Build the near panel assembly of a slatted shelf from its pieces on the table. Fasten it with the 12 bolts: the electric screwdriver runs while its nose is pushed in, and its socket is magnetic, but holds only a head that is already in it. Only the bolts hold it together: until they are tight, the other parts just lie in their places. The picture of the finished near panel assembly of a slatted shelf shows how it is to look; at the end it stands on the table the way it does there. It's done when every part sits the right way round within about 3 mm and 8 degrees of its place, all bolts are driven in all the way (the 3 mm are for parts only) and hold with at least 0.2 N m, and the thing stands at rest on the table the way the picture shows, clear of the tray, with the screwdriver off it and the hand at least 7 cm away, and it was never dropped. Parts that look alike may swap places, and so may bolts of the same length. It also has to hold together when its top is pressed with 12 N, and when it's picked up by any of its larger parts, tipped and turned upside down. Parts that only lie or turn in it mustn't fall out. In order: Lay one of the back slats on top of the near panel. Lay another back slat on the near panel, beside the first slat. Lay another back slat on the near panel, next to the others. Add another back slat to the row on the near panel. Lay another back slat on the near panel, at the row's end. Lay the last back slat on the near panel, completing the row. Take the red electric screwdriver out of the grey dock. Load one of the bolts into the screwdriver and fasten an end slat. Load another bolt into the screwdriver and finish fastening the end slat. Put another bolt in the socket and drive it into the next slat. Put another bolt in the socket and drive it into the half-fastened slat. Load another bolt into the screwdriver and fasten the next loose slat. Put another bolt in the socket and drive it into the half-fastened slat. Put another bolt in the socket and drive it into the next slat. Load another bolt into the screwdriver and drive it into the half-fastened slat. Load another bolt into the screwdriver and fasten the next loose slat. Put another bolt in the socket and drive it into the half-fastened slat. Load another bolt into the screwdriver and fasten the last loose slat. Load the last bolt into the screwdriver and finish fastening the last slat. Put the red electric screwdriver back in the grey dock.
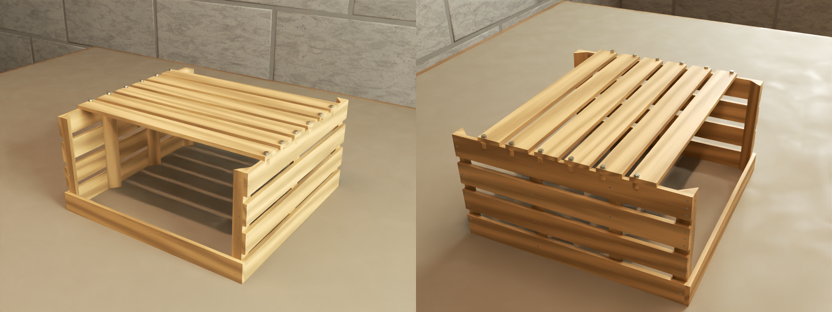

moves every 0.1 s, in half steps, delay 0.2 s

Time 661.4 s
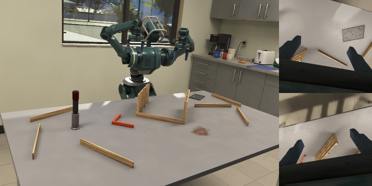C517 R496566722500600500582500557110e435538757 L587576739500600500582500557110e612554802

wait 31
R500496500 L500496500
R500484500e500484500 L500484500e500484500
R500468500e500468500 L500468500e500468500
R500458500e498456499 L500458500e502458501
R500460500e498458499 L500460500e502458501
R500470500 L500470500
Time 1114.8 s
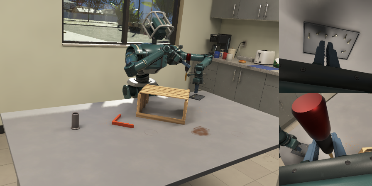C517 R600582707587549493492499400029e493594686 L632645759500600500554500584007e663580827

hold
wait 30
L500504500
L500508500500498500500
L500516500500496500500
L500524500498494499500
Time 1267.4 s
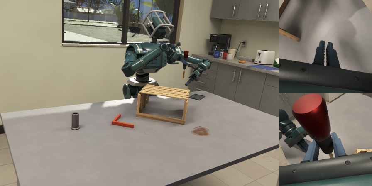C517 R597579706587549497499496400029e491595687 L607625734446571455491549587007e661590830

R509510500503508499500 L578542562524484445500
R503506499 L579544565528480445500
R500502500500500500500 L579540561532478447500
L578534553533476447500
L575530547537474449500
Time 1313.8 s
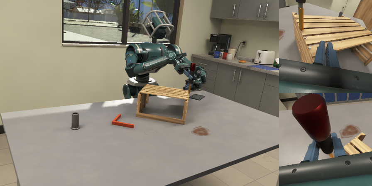C517 R595589640563549440432497427029e495595687 L589615665433520428427500568005e639604778

R501514498
hold
hold
hold
hold
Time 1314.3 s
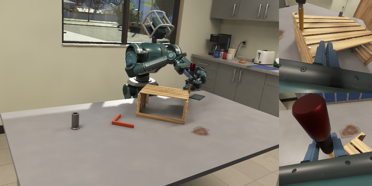C517 R595589640563549440432497427029e495595687 L589615665433520428427500568005e639604778

hold
R501514498
hold
hold
hold
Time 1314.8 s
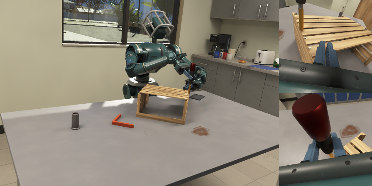C517 R595590640563549440432496427029e495595687 L589615665433520428427500568005e639604778

R500514500
hold
hold
hold
hold
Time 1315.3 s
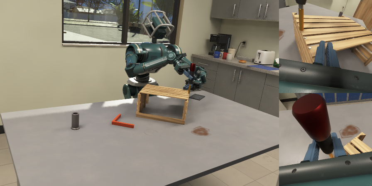C517 R595590640563548439432496427029e494595687 L589615665433520428427500568005e639604778

hold
hold
hold
hold
hold
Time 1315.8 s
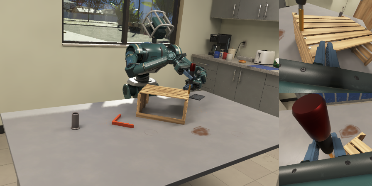C517 R595590640563548439432496427029e494595687 L589615665433520428427500568005e639604778

hold
hold
R501512498
R501510498
R501508498
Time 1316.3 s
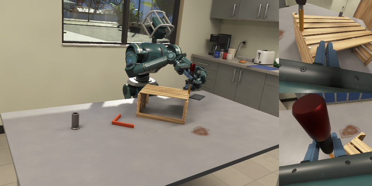C517 R595590640563549439432496427029e494595687 L589615665433520428427500568005e639604778

R501508498
R501508498
hold
hold
hold
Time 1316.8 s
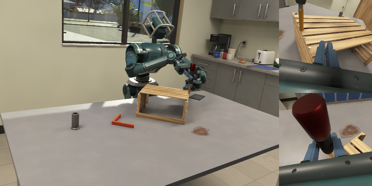C517 R595590640563549440432496427029e495595687 L589615665433520428427500568005e639604778

hold
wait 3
R502508501
hold
hold
hold
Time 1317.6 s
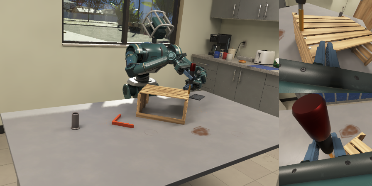C517 R595590640563549439432496427029e495595687 L589615665433520428427500568005e639604778

R501510498
hold
hold
hold
R501510498
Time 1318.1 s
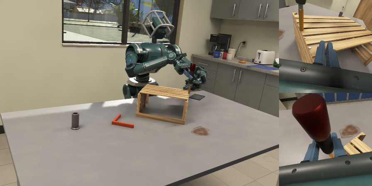C517 R595590640563549440432496427029e495595687 L589615665433520428427500568005e639604778

R501512498
hold
hold
hold
hold
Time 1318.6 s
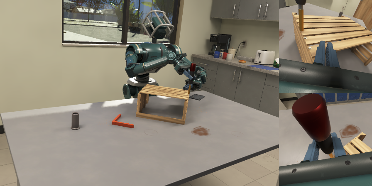C517 R595590640563549440433496426029e494595687 L589615665433520428427500568005e639604778

hold
hold
hold
hold
hold
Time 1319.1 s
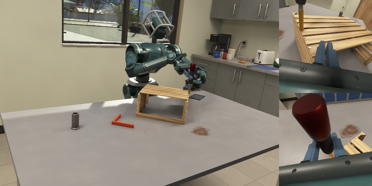C517 R595590640563549440432496427029e495595687 L589615665433520428427500568005e639604778

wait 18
R502510496
R502508496
R502506496
R501504498
R503502499500494500500
R503500499500490500500
R502496501500490500500
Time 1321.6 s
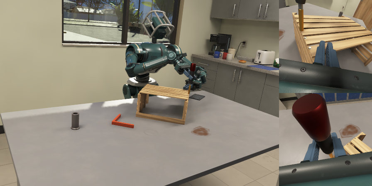C517 R595589640563549440433497426029e495595687 L589615665433520428427500568005e639604778

R500492500500494500500
R500484500
R500474500
R502476501
R502484501
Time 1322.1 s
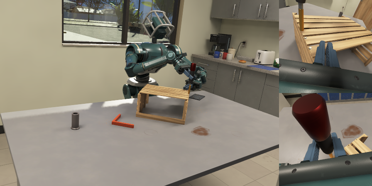C517 R596587640566550444437497422029e494593686 L589615665433520428427499568005e639604778

R500492500
hold
hold
hold
hold
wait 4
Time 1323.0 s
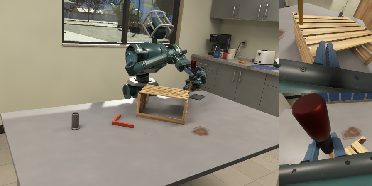C517 R596585640566550444437497422029e495592686 L589615665433520428427499568005e639604778

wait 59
R500498500
R500496500 L500506500
R501488503500498500500 L500500500503500499500
R503476513500494500500 L502490501505500498500
R503464524500492500500 L504476506510498498505
R502454544500488500500 L512464517520496497500
R501452564502482501500 L520462531530496493500
R502458580503478499500e490480497 L527466548539494490500
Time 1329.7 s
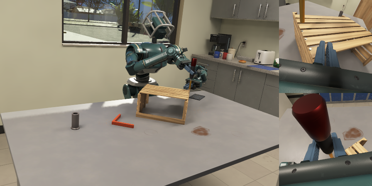C517 R596579643569550447441497420029e495589686 L590611666434525429426496567010e643597778

R505466588503478499500 L533472564544492489500
R508478594500478500500 L538476575543490486500
R511488598500478500500 L537482582539490484500
R512496596501478498500 L533490582534488486500
R511500593501478498500 L531498581530486486500
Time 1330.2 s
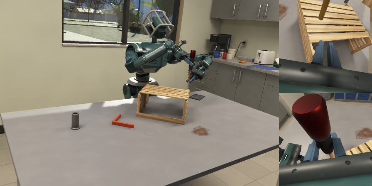C517 R598571666578550462458498410029e494586685 L598603681443555439420482557010e652569788

R509508592500478500500 L534506583527484487500
R506514593500478500500 L536512583524482488500e512450560
R504522589501478498500 L534516583522480489500
R501528581501478498500 L533518582521476490500
R500532570501478498500 L533524582522472491500
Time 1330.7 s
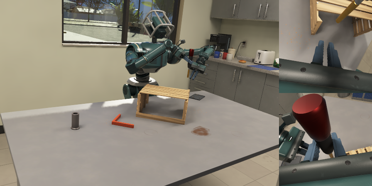C517 R600573691584550479476498403029e495590686 L607604703460575447410480539010e656555803

R502532557500482500500 L533530582524468492500
R502528537500488500500 L532536579525464495500
R503518521500492500500 L531540576525460495500
R501508507 L527542570527456496500e496478525
R499502502 L523546565528452498500
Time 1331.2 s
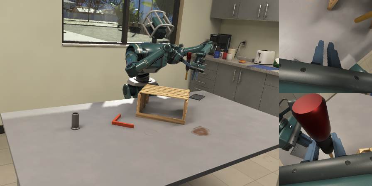C517 R600581706587549492492498400029e495596687 L616611725480587455402481506010e657549817

L519554564530448499500e501502503
R500500500 L517562563530444502500
L517564554530444502500e509528487
L514564543528444503500
L507564535528442503500
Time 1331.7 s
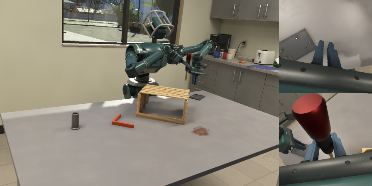C517 R600582706587549493493499400029e495596687 L622626743497597474411486456010e658550818

L502558528525444504500e499520462
L503548521521452502500e506536471
L503538515517464502500
L502524510510478503500
L499514506504488502500
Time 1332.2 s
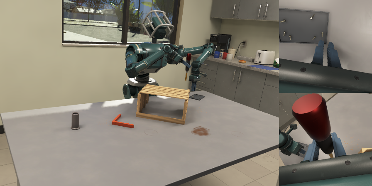C517 R600581706587549493493499400029e495596687 L623641750502600497443498418010e659558810

hold
hold
hold
hold
hold
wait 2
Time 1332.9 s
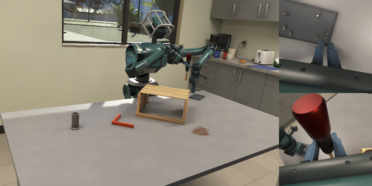C517 R600582706587549493493499400029e495596687 L623643751501600500449500414010e659558810

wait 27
L500502500
L501506498
L504514497500502500500
L505526496500504500500
L505532496500506500500
L505532496
L505528498500502500500
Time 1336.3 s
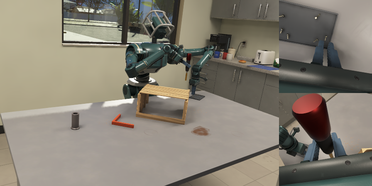C517 R600582706587549493493499400029e495596687 L624648750500600500447500415010e659561808

L503520499
L501512498
L500508500
L500506500
L500504500
